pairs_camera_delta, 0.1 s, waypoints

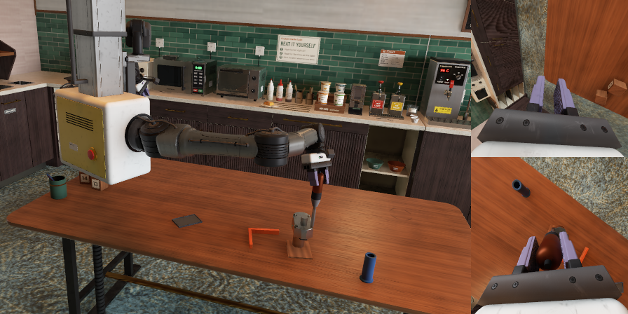R 302 88 1447, 13 99 -3, -87 10 -48, 36. L -463 -312 2029, 17 61 77, -34 77 -53, 20. Base. Camera 867, 6 -94 -33

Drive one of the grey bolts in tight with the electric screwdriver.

R: position x=+0 y=+2 z=+1 rotation rx=+0.2 ry=+0.0 rz=+0.0 grip=-10 | L: position x=+0 y=+0 z=+1 rotation rx=-0.3 ry=+0.3 rz=+0.2 | base forward=+0 left=+0 turn_left=+0.0
